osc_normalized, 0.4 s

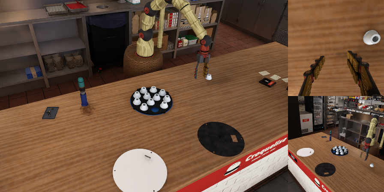R 591 201 84, 10 -2 -100, 6 100 -1, 68. Base. Camera 1677 -887 988, -70 38 -61, 46 89 3

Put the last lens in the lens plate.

[-0.119, 0.482, -0.042, 0.000, 0.092, 0.054, -0.03, 0.000, 0.000, 0.000]
